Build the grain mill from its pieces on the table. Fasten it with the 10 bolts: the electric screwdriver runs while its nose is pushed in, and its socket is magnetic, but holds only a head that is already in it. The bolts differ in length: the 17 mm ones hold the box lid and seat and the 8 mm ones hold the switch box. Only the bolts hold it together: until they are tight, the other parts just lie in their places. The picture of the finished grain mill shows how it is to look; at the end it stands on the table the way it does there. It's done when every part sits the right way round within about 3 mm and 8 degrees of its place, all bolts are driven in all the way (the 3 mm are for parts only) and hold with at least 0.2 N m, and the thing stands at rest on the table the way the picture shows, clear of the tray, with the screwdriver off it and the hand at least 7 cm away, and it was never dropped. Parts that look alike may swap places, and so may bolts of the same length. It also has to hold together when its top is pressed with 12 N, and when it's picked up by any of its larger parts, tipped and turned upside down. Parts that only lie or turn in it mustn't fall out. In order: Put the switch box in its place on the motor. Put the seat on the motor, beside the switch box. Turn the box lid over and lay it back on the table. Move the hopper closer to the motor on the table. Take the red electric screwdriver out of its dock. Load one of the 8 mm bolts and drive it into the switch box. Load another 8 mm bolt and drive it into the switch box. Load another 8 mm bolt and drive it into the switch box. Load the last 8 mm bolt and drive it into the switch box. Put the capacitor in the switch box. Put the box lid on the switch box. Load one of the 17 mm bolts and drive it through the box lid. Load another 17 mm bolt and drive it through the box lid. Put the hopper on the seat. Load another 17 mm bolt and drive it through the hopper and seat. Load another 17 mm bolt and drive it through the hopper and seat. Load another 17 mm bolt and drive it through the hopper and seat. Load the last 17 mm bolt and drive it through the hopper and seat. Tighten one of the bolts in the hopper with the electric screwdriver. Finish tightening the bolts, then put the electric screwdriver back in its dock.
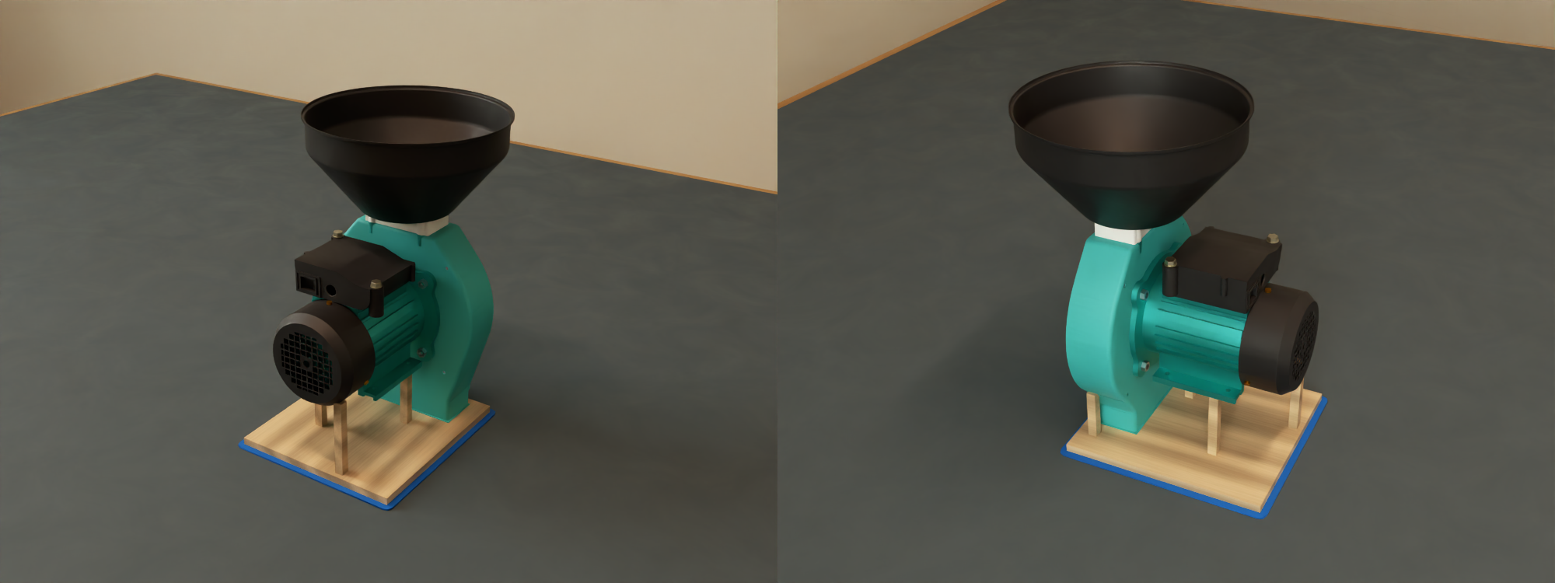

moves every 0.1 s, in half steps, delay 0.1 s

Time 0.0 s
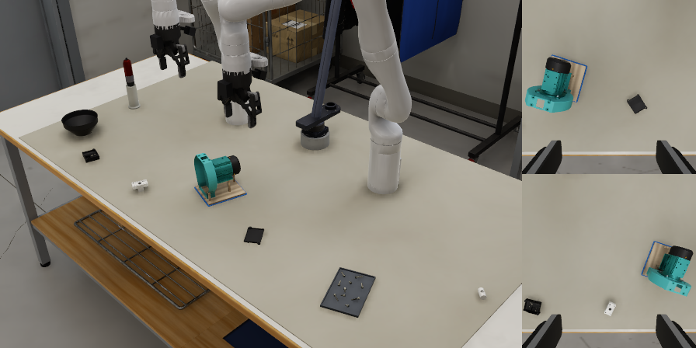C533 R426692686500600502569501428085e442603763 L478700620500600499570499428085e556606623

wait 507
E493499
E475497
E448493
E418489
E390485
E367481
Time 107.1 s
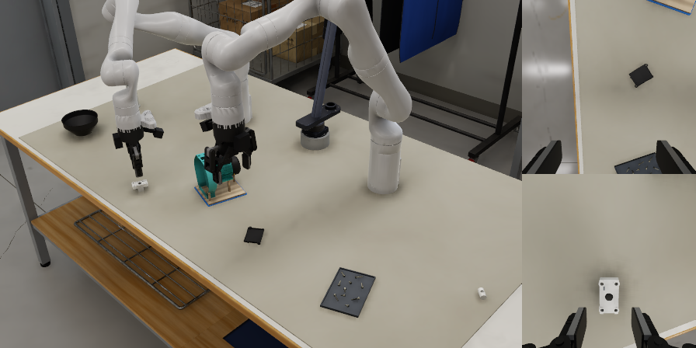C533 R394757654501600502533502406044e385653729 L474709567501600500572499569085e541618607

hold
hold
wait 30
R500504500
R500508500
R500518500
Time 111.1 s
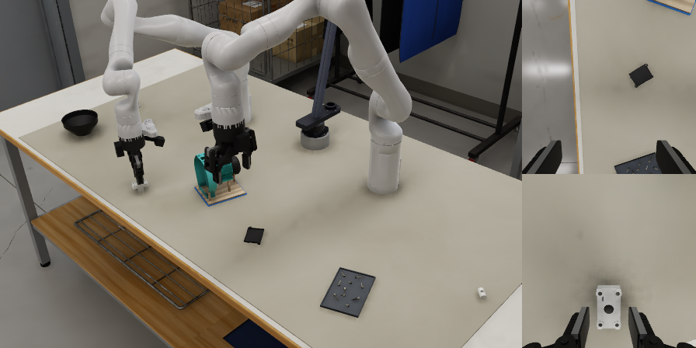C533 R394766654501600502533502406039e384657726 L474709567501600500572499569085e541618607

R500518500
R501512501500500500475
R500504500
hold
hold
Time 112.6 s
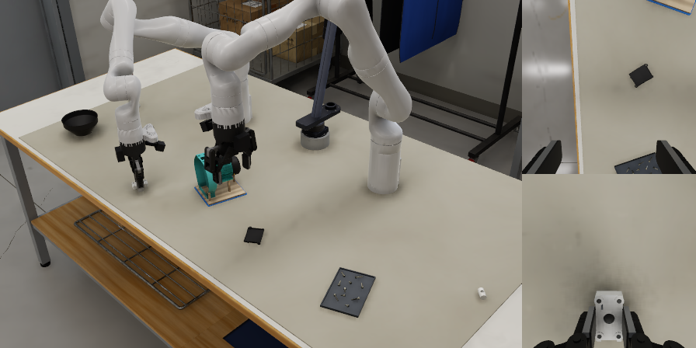C533 R394769654501600502533502406024e383658726 L474709567501600500572499569085e541618607

R501500499499502501500
R499500501
hold
hold
R500498500
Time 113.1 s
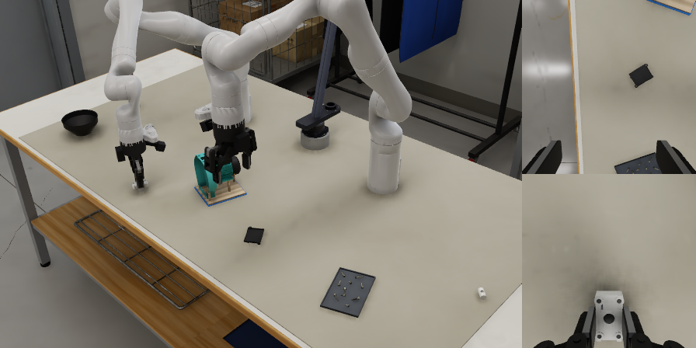C533 R394769654501600502533501405024e389651724 L474709567501600500572499569085e541618607

R500494500
R501484499
R503472500500502500500
R510458498500506500500
R520446497500514500500
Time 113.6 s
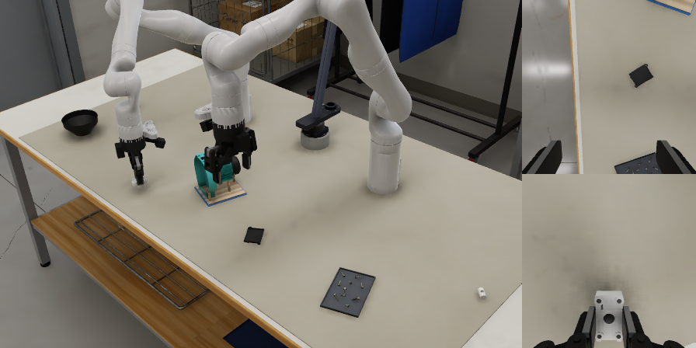C533 R395763654501600501531501405024e390648725 L474709567501600500572499569085e541618607

R534436494501524499500
R547428492501534499500
R555426489500542500500
R563428489500548500500e580428489
R566434489501552499500e600422483
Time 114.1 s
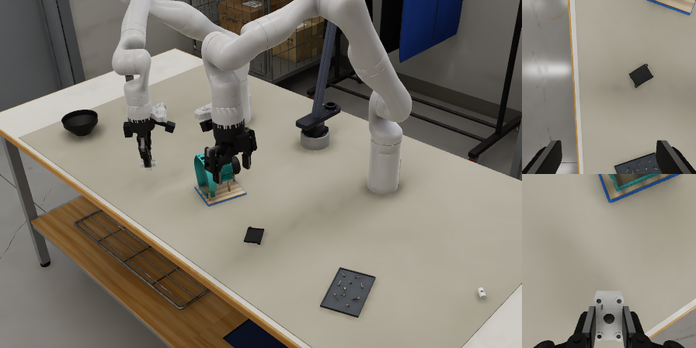C533 R405747652501600501504501400024e399637725 L474709567501600500572499569085e541618607

R568438488500554500500e606428483
R568444488500554500500e600442486
R569450486500552500500e596452484
R568456485500552500500e593462485
R569464486500554500500e587470485
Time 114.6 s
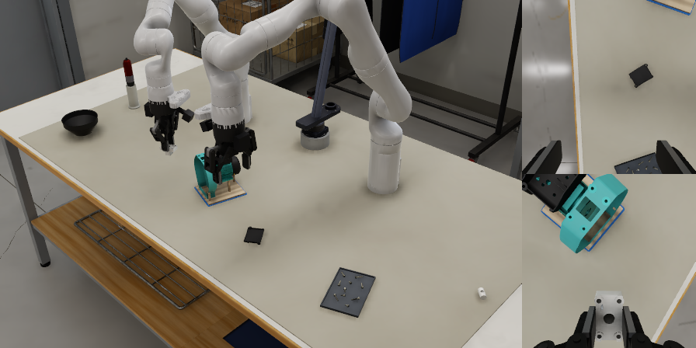C533 R423732649502600501457501410024e425620721 L474709567501600500572499569085e541618607

R569472486500554500500e586476486
R569480486500552500500e582482485
R565490488500548500500e573488485
R558502489500544500500
R549514492500538500500
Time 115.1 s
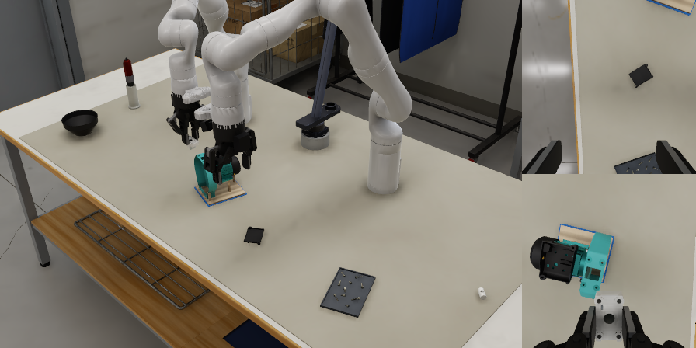C533 R441727646502600500420501440024e447614718 L474709567501600500572499569085e541618607

R537520494500528500500
R525522497500518500500
R511522497
R504520499
R501512501500500500500
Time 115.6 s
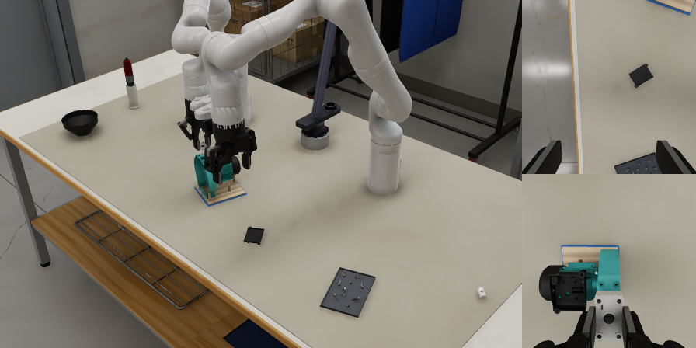C533 R448732645502600500410501456024e452615714 L474709567501600500572499569085e541618607

hold
hold
hold
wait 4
R500500500500502500500
hold
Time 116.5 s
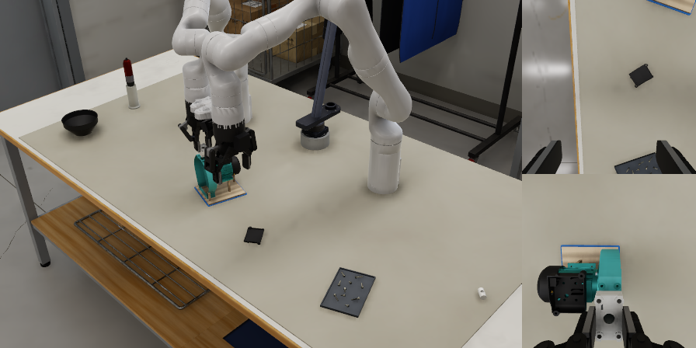C533 R448733645502600500410501456024e452615714 L474709567501600500572499569085e541618607

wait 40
R499502499
hold
R500506500501500499500
R500506500
R499508501
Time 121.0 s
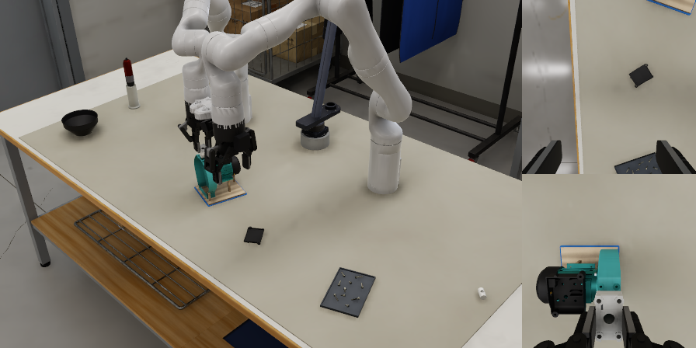C533 R448733645502600500410502456024e452615713 L474709567501600500572499569085e541618607

R499508501
R499508501
R500506500
R500504500
R500506500
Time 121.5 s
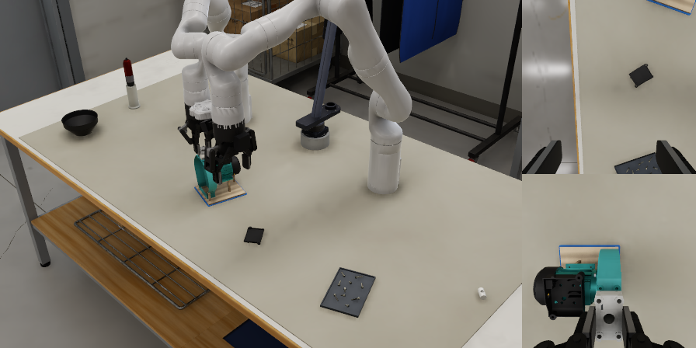C533 R448735645502600500410502456024e452616713 L474709567501600500572499569085e541618607

hold
hold
hold
hold
hold
Re490504499
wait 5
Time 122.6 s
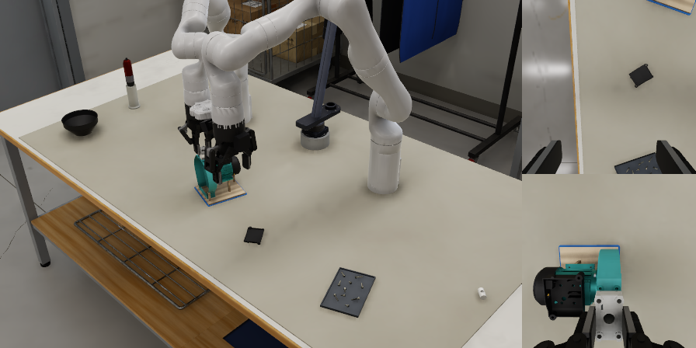C533 R448735645502600500410502456024e450616713 L474709567501600500572499569085e541618607

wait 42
R500506500500502497500
hold
R501506501
hold
hold
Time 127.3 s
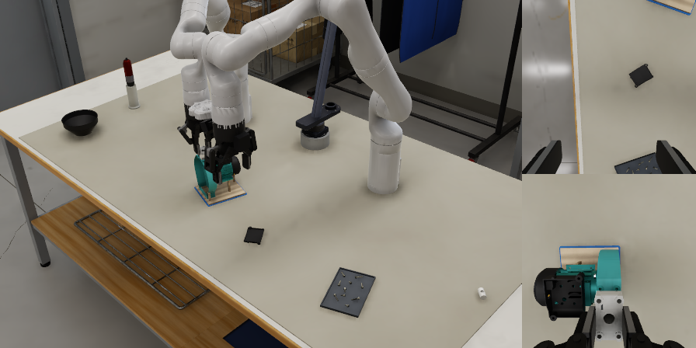C533 R448735645503600500410503457024e450616713 L474709567501600500572499569085e541618607

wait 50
R500506503
R500506503501498501500
hold
R501506504
hold
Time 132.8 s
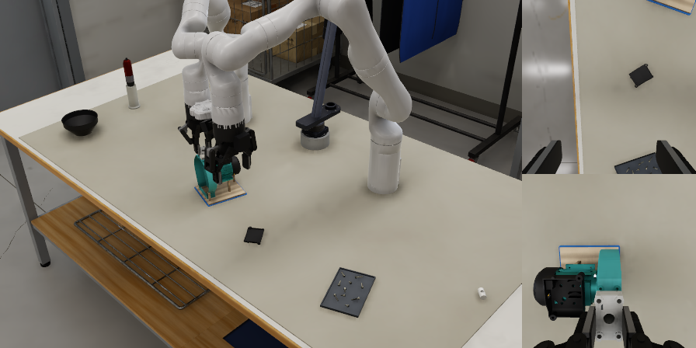C533 R448735645502600500410502457024e451616713 L474709567501600500572499569085e541618607

hold
hold
hold
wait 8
R500502503
hold
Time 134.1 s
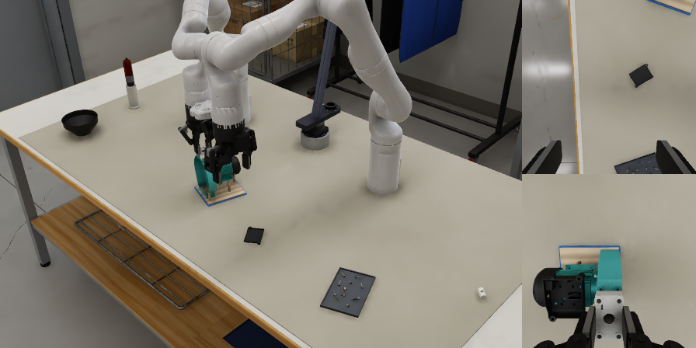C533 R448736645502600500410502457024e450616713 L474709567501600500572499569085e541618607

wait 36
R500502503
R500504503
R500506503
R500508503
R500510503
R500512503
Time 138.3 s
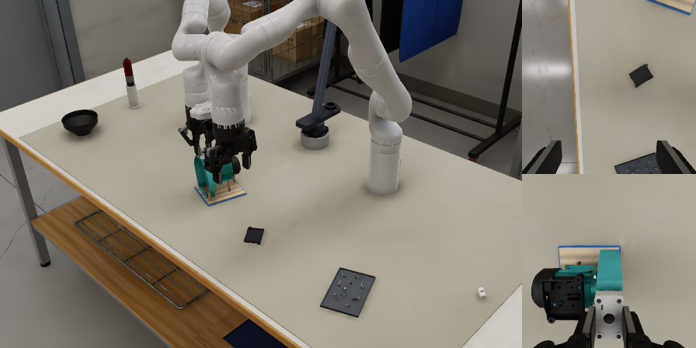C533 R448737645502600500410502457024e450616712 L474709567501600500572499569085e541618607

R500512503
R500510503
R500508503
hold
hold
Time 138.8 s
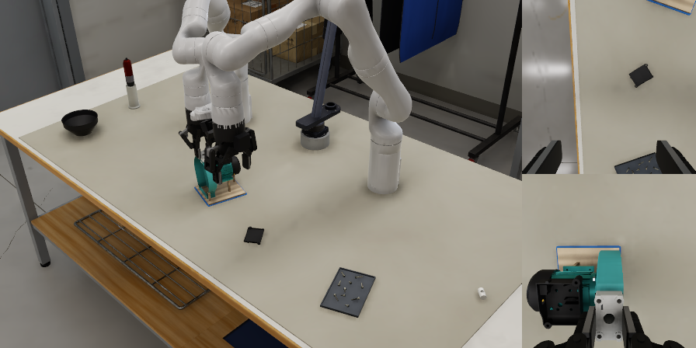C533 R448739645502600500410502457024e450617711 L474709567501600500572499569085e541618607

hold
hold
Re486502500
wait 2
R500500503501500499515
R500500503501500499508
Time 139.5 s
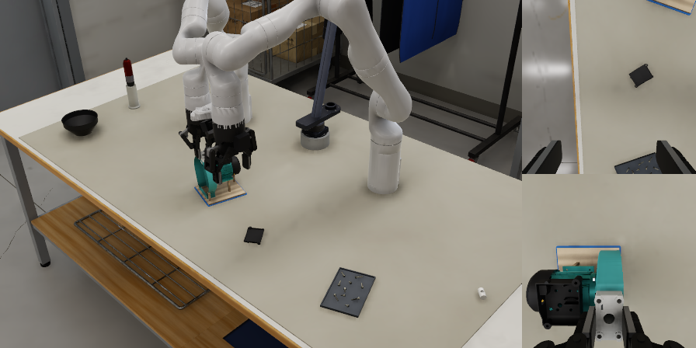C533 R448739645502600500410502457024e448617711 L474709567501600500572499569085e541618607

hold
R500500500
hold
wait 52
R500498500 L500502500
R500494500 L500510503500504500500
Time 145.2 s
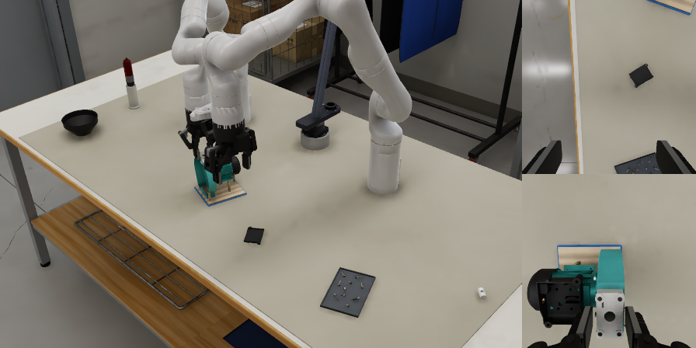C533 R448739646503600500410503457032e448617711 L474709567501600500572499569085e541618607

R500488500 L503520508500510500497
R500478500 L507534518500518500500
R500468500499498499504 L510548527500526500493
R497462497496498496500 L512562537500534500500
R491462494490496490500 L513574544499540501496
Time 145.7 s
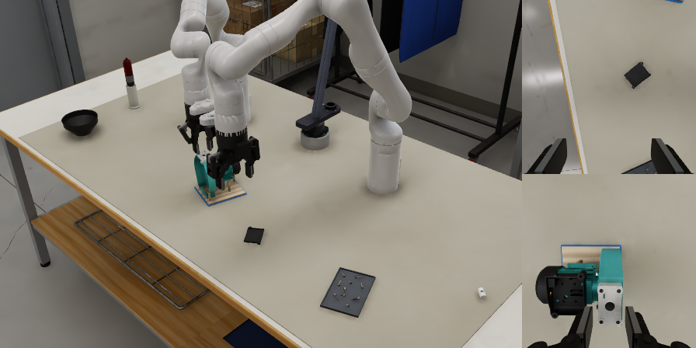C533 R448734646503600500410503456035e448616714 L475718571501600500582499557078e542617608

R486466492481494482500 L518582548499544501500
R479474490476494476503 L520582548499544501496
R479486490473494474500 L518572539500538500500
R477492489470494474500 L512560534500534500500
R474496492468494472505e420508553 L510556530500530500496
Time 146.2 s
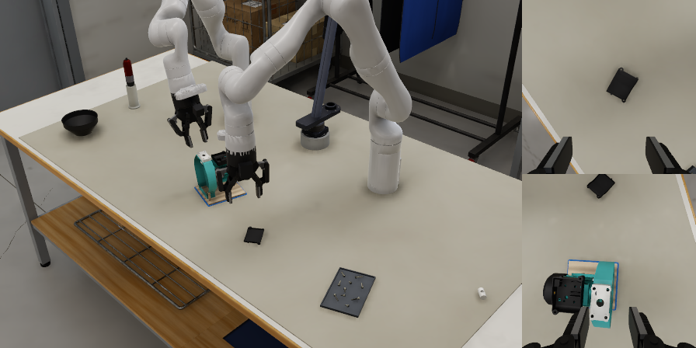C533 R444727643521596482414509450039e440612725 L479738583501600499597500524070e543617607

R474494492468494472500e399520558 L512556531500530500500
R476498493468492472500e382534561 L512552528499530501500
R477496492466492472504e369552565 L512550531500530500497
R473498490463494469500e348578576 L512552528500528500500
R469494489460494467500e336608583 L510552527500526500500
